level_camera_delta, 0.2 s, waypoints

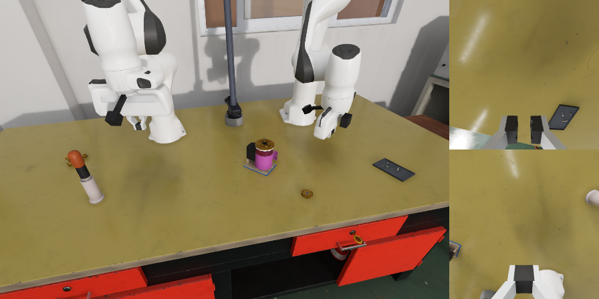R -243 271 531, 0 100 0, -99 0 10, 0. L 361 402 681, 12 99 12, 69 -17 71, 12. Camera 563, -2 56 83, 100 4 0

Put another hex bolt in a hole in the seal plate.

R500500500500500500501 L549510508511487514503
